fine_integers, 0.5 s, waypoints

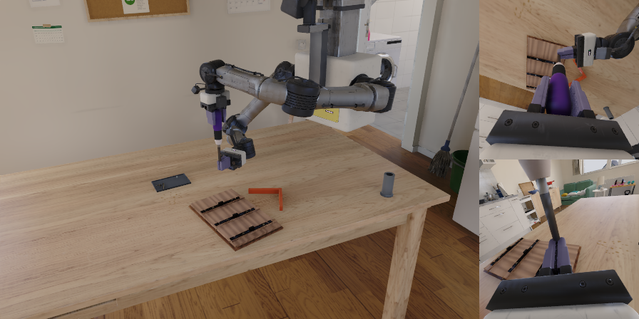R 516 -91 132, 94 34 0, 34 -94 0, 1. L 523 -90 318, 0 -1 -100, -100 -2 0, 34. Base. Camera 1193 999 763, -52 -74 -43, -81 59 -4
51637,-9112,13224,-20305,-3519,-20328,145,52262,-9010,31755,22417,-21946,175,3399,0,0,0

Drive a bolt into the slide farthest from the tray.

51668,-9115,13395,-20276,-3584,-20381,25,52251,-9001,32080,22407,-21936,112,145,25,62,7
